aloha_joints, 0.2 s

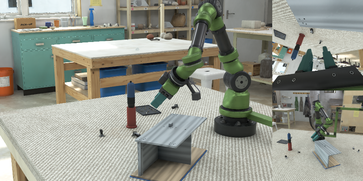R joints 18 21 50 113 -89 96 75, 379 6 184, 20 -67 -72, 76 57 -32, 31. Camera 1087 1149 540, -46 -85 -23, -88 48 -2
[0.320, 0.372, 0.880, 1.973, -1.554, 1.673, 1.307, 0.33]

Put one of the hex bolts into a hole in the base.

[0.385, 0.388, 0.833, 2.048, -1.586, 1.665, 1.187, 0.30]
